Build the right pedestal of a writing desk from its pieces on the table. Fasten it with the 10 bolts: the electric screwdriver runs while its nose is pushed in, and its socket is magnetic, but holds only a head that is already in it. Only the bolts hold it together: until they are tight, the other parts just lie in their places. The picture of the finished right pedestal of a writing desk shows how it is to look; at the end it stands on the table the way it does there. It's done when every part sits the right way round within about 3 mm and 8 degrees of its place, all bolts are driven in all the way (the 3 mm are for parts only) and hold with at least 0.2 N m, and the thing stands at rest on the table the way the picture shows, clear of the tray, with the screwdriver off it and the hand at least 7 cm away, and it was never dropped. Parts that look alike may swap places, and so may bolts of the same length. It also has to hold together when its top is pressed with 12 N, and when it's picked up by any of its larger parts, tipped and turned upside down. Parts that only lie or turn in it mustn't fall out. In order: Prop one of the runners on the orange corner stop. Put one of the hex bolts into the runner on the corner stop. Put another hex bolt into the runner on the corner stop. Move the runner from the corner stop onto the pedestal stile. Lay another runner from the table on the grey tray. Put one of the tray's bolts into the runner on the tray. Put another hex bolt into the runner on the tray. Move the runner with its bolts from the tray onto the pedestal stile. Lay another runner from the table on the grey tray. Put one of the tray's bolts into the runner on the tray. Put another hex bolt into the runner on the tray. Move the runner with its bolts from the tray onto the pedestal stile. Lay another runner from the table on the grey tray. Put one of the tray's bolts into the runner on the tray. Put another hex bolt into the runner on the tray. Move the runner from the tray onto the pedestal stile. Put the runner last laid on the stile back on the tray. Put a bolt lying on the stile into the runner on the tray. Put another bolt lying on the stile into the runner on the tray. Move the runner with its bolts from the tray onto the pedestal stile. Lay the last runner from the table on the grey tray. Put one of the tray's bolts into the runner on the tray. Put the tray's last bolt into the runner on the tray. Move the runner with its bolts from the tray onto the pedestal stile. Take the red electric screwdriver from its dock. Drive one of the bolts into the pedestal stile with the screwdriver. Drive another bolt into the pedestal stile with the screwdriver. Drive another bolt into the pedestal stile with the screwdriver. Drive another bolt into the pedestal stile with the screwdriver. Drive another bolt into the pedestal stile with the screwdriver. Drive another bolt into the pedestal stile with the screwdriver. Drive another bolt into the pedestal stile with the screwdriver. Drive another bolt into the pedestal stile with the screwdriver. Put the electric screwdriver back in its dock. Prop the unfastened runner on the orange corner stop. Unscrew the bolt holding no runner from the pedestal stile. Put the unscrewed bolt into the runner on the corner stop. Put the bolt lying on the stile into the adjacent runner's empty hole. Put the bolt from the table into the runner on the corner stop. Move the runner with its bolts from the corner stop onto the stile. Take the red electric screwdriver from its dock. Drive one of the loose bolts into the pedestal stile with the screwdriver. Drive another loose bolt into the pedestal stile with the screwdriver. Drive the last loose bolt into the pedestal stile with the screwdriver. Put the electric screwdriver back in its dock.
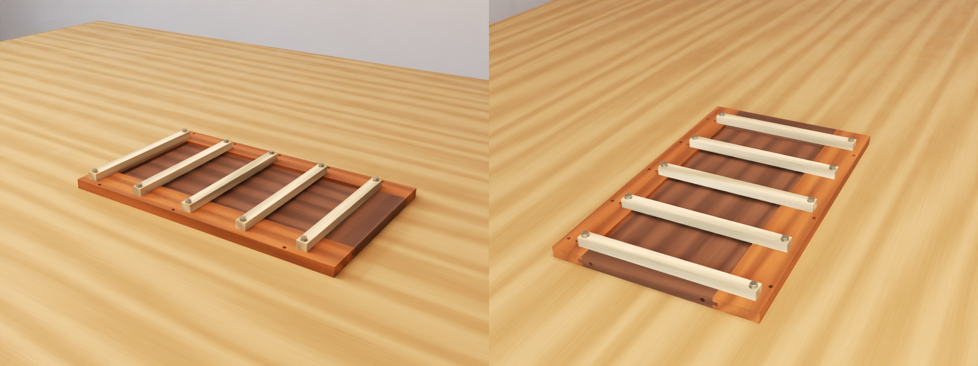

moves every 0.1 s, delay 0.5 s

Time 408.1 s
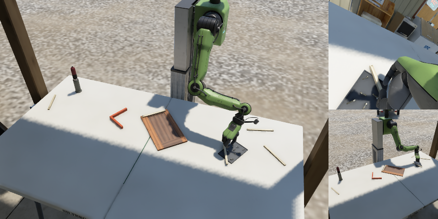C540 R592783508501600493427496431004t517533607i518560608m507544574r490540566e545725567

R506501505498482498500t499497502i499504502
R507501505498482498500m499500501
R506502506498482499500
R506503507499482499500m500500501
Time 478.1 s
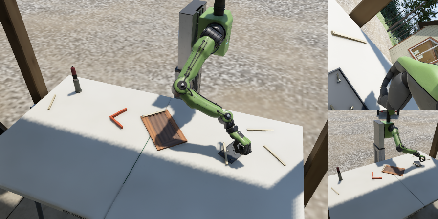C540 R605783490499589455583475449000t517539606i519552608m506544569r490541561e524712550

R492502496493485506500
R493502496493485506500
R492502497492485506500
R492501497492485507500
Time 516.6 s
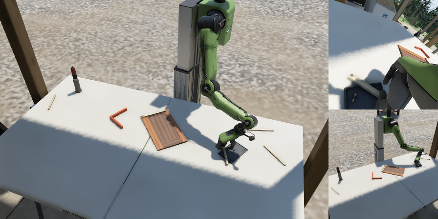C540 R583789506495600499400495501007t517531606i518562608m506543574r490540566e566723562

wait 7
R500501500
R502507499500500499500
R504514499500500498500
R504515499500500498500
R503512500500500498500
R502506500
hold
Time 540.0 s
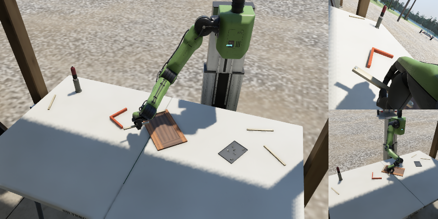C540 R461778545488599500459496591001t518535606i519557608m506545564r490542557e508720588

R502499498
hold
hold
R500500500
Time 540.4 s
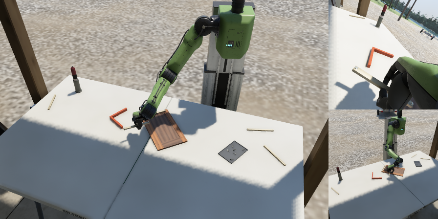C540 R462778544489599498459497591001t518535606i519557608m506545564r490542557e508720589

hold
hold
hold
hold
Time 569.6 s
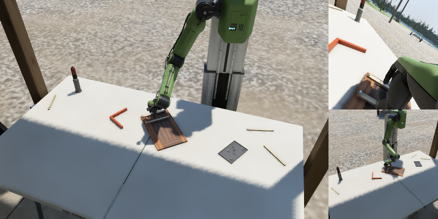C540 R477779572489599507462489592008t518531607i518563608m506544574r490540566e517705609

R486496499499496501500
hold
R499499500
hold
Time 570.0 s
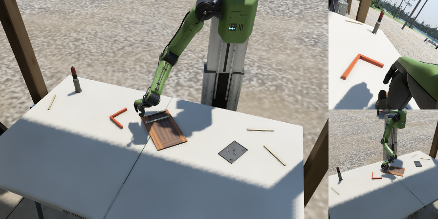C540 R459774568484599501446491584008t518531607i518563608m506544574r490540566e509701609

R500499500
R500499500500500500500
R501499499500499500500 B495500506
R503499494499498499500 B486500516
R507497488498497498500 B475499530
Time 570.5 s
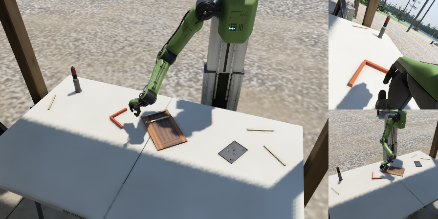C540 R455773568483599500444491582008t518531607i518563608m506544574r490540566e507699609

R510495484498496497500 B465499542
R512495482498496497500 B456498551
R512496483498496497500 B448497560
R512496484498495497500 B442496568
R511497488498496497500 B438496572
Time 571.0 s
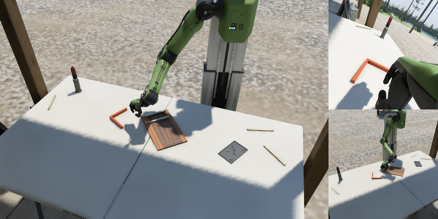C540 R458773565484599498439492579008t518531607i518563608m506544574r490540566e508700610

R509498492499497498500 B436496574
R506499495 B435495575
R504500496500499499500 B436495575
R501501499 B439496570
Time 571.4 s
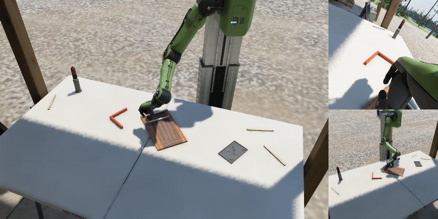C540 R480771554491599492420498560008t518531607i518563608m506544574r490540566e516701613

R495502502500501501500 B444497563
R490502504500502502500 B452497556
R488503505500503502500 B460498547
R486503505500504503500 B469498535
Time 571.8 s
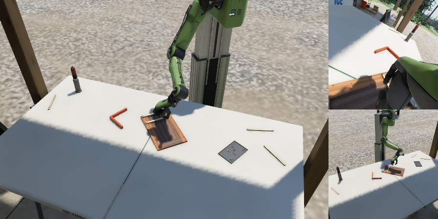C540 R500770554496599490408500540008t518531607i518563608m506544574r490540566e520701619

R482504507500504504500 B479499523
R480504508500505504500 B490499511
R480504508500505504500 B498499506
R488503505500503503500 B501499512
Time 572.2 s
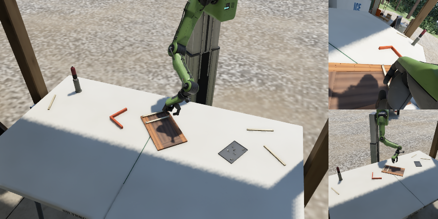C540 R513771562496599489403498523008t518531607i518563608m506544574r490540566e522701630

R499501500500500500500 B501499523
R510498495500498498500 B500499535
R516496493501496497500 B500499544
R518496493501496497500 B500499551
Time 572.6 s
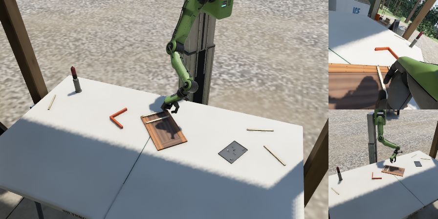C540 R507772567490599489404493526008t518531607i518563608m506544574r490540566e519700633

R516497494500497497500 B500499558
R515497495500497497500 B500499565
R514497497501497498500 B500499571
R513498498501497498500 B500499575
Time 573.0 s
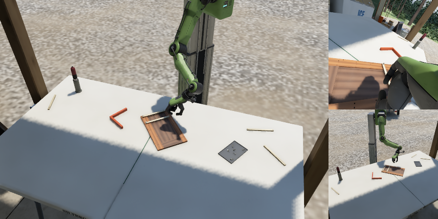C540 R523772559493599488401495514008t518531607i518563608m506544574r490540566e527700627

R511499499500497498500 B500499578
R508499500 B501499579
R505499501501499499500 B501499580
B501499579
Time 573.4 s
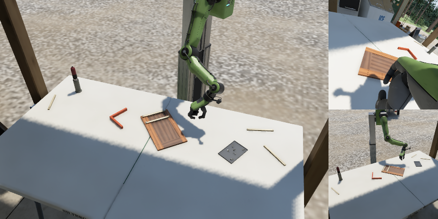C540 R559771550500599489401498490008t518531607i518563608m506544574r490540566e545701618

R500500500500500500500 B500499577
R497500500 B501499572
R494500499499501501500 B501499567
R491501497499502501500 B501499561
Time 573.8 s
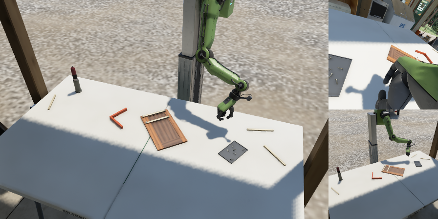C540 R599771549505599490407501464008t518531607i518563608m506544574r490540566e568701612

R490502496499503501500 B500499554
R488502496498503501500 B501499545
R485502494498503501500 B501499535
R483502493497504502500 B501499526
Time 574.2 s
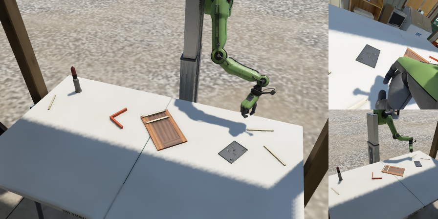C540 R632771556506599491417500445008t518531607i518563608m506544574r490540566e588701611

R483502492497504502500 B501499516
R483503492497504502500
R483503492497504502500
R486503494498503501500
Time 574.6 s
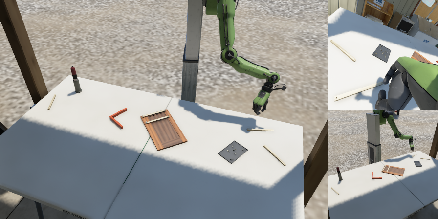C540 R646771562506599489422497437008t518531607i518563608m506544574r490540566e597700612

R492502497499502501500
R497500499
hold
hold
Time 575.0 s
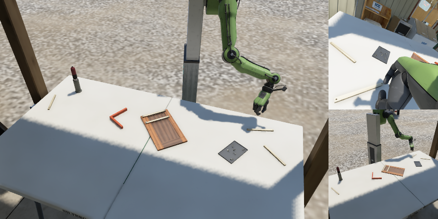C540 R644773561502599484421492440008t518531607i518563608m506544574r490540566e599700611

hold
hold
hold
B500500500
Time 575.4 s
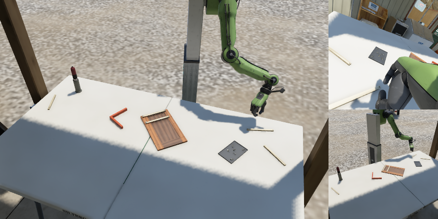C540 R641773560501599483420491441008t518531607i518563608m506544574r490540566e599699611

R500501500
R500507500e500507500
R500516501e500516500
R500522501e500523500
R501521500e500523500
R501516500e500518499
R500508500
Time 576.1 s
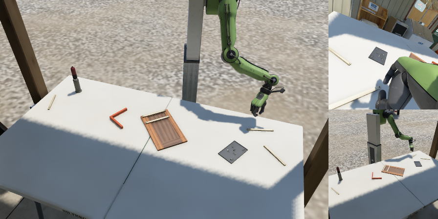C540 R641774559501599483420491441008t518531607i518563608m506544574r490540566e599700611

hold
hold
hold
hold
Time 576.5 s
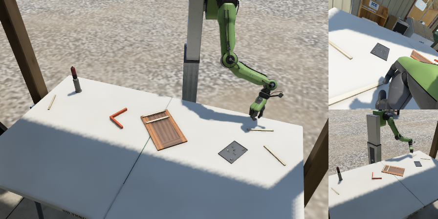C540 R642783560501599483420491441008t518531607i518563608m506544574r490540566e599709611

hold
hold
hold
R501500499500498500500
R502501498501495501500
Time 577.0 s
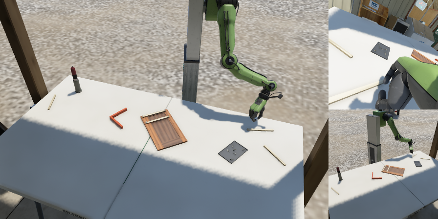C540 R641784560501599483420491441008t518531607i518563608m506544574r490540566e599710611

R502503496502491501500
R502504495503487501500
R503504494503484502500
R504504494503483502500
R504504494503483502500
R504505494502483502500
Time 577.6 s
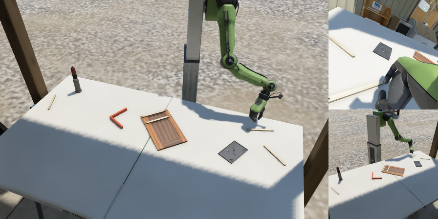C540 R642784559501599485424491435008t518531607i518563608m506544574r490540566e598709610

R504505493502483501500
R504504493501483501500
R504503494501482502500
R504504495501482502500
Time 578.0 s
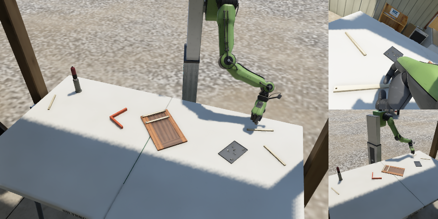C540 R644786556501600491443493418008t518531607i518563608m506544574r490540566e595708609

R503504495500484502500
R503503495500486501500
R502502496500489501500
R501501497500492501500
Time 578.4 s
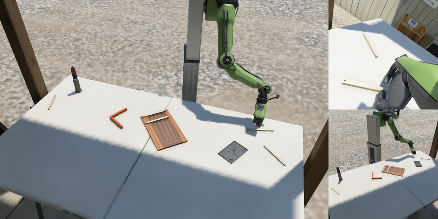C540 R646788553501600494463495407008t518531607i518563608m506544574r490540566e593708608

R501501499500495500500
hold
R500500500500500500500
hold
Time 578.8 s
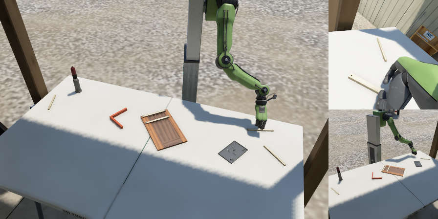C540 R647790551499600495488495401008t518531607i518563608m506544574r490540566e591706607

hold
hold
hold
hold
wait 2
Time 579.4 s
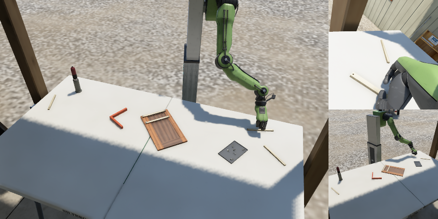C540 R647790551499600495492495400008t518531607i518563608m506544574r490540566e590706606

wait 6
R500501500
R500507499501500500500
R500513499502500500500
R500513499
R501510499501500500500
R500506500
R500502500500500500500
hold
hold
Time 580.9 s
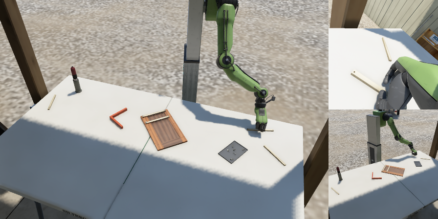C540 R647794550499600497492497400008t518531607i518563608m506544574r490540566e594708608

hold
hold
hold
hold
R500501500
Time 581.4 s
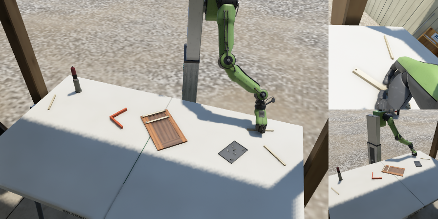C540 R648796550499600498492498400008t518531607i518563608m506544574r490540566e595708608

hold
R500501501
R500502501500500500500
R499502500
hold
R500500500
R500501500
hold
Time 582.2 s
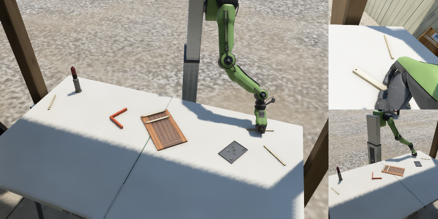C540 R648796550499600498492498400008t518531607i518563608m506544574r490540566e595708609

R500501501
R500502501500500500500
R500500500
hold
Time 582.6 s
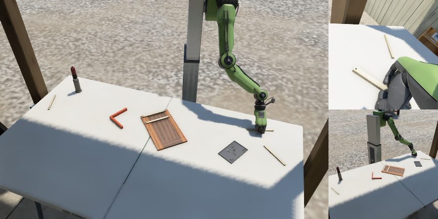C540 R647797550499600498492498400008t518531607i518563608m506544574r490540566e596708609

hold
hold
hold
hold
hold
hold
hold
Ri499500501
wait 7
Rt500505500i501495500
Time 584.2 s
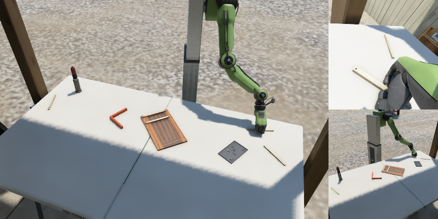C540 R647797550499600498492498400008t518531607i518563608m506544574r490540566e596708609

hold
Ri501495500
Rt500502500i501495500
Rt500497499i500499499
Rt500500498i500497498m500500498r500500498
Rt500502498m500500497r500500497
Rm500500497
Rt500503499i500497499m500500497r500500497
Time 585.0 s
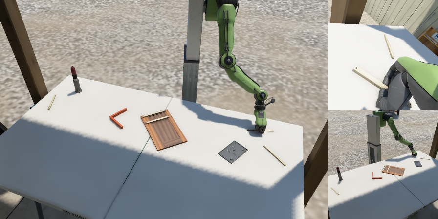C540 R647797550499600498492498400001t518535607i519558608m506544574r490540566e596708609

Rt500503499m500500497r500500497
Rm500500497
Rm500500497r500501497
Rm500500497
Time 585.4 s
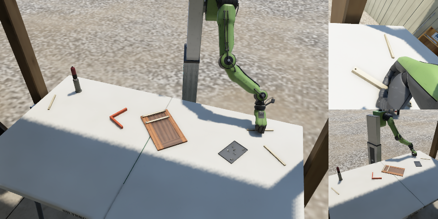C540 R647797550499600498492498400001t518534606i519557607m507544571r490540563e596708609

Rt501503499i501496499m500500497r500501498
Rr500501498
hold
Rt500504499r500501499
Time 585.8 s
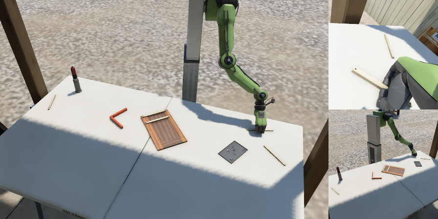C540 R647797550499600498492498400001t518535606i519557607m507544568r490540560e596708609

R501496501499500500500
R501489501
R500485500498500500500
R500485500498500500500
R500491500
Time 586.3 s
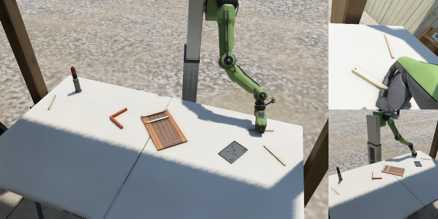C540 R647797550499600498492498400001t518534606i519556608m507544565r490542557e596708609

hold
hold
R500500500500500500500
hold
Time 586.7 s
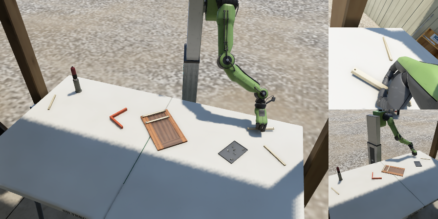C540 R648793550499600496492496400001t518535606i519557608m507544565r490543557e593707607

hold
hold
hold
hold
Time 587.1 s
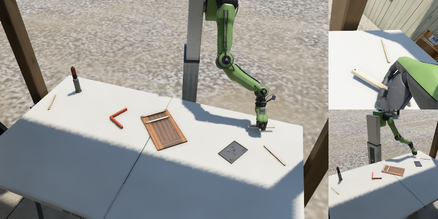C540 R648791550499600495492495400001t518535606i519557608m507544565r490543557e591706607

hold
hold
hold
hold
Ri500496498
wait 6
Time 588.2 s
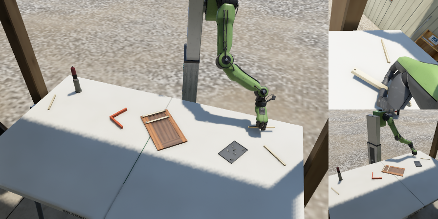C540 R648791550499600495492495400001t518535606i519557608m507544565r490543557e591706607

hold
Rt501503499
hold
hold
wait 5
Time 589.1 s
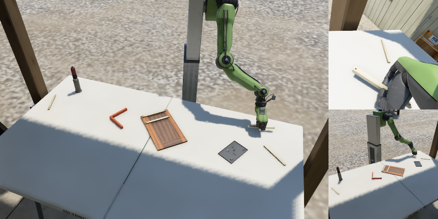C540 R648791550499600495492495400001t518535606i518556608m507544565r490543557e591706607

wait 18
R500499500
R499495500499498502500
R498491500499496505500
R497486499498493508500
R496483498498491510500
R495483498498490512500
R493485498499489514500
R493487498499489515500
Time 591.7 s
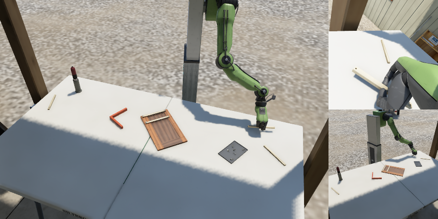C540 R647789550497600494494494400001t518534606i518556608m507544565r490543557e590706606

R494488497500489515500
R493489497500490515500
R493491498501490515500
R492493498502490515500t500503499
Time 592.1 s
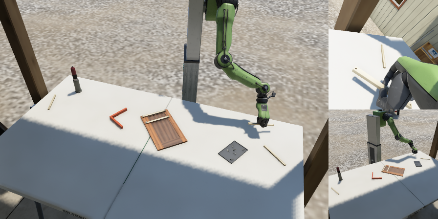C540 R645782549482598490509491401001t518534606i518556608m507544565r490543557e588703603

R492494497502490515500
R492495497503490515500i501496497
R491497497503490515500
R492498497504490515500
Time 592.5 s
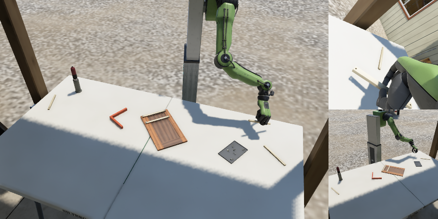C540 R641777547463592485526495404001t518534606i518556608m507544565r490543557e588702601

R492498497504490515500i501496498
R492498498504490514500
R492499498505489514500
R491500497505489514500
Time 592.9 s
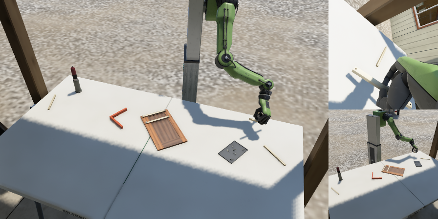C540 R637774546445581481541506409001t518534607i519556608m507544565r490543557e589701601

R491501497505489513500
R491502498505489513500
R491502497506489513500
R491501497506489513500
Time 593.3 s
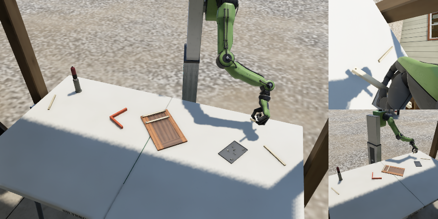C540 R632773544432569476551522417001t518534607i519556608m507544565r490543557e591702601

R492501497506489513500
R492501497506488513500
R492501497506488513500
R491502497506489513500
